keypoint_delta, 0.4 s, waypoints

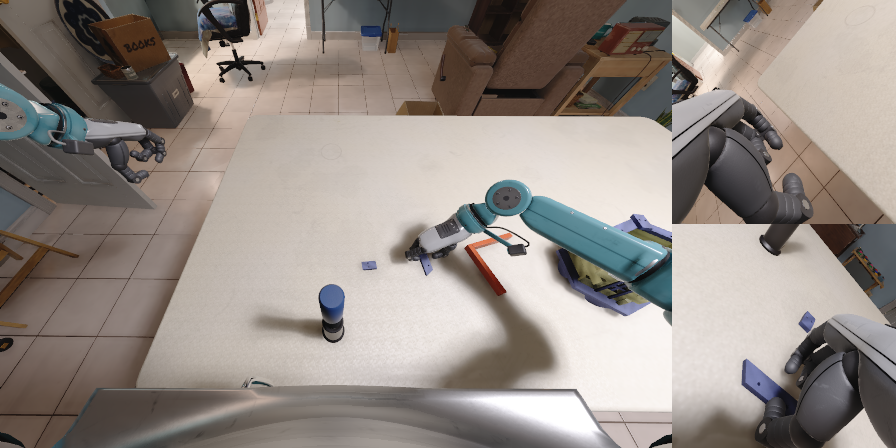R 221 511 251, 0 100 0, -99 0 -13, 18, tips 17 24 107, 17 70 108, 6 43 74. L -394 332 374, 0 100 0, -19 0 -98, 19, tips 17 -24 106, 17 -71 108, 6 -44 74. Base. Head 0 55. Camera 523, 0 82 57, 100 0 0

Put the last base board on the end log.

R503517502504500501495500500t500500500i499501500m500500500 L500500500501501505499501496t500500500i500500500m500500500 B500500500
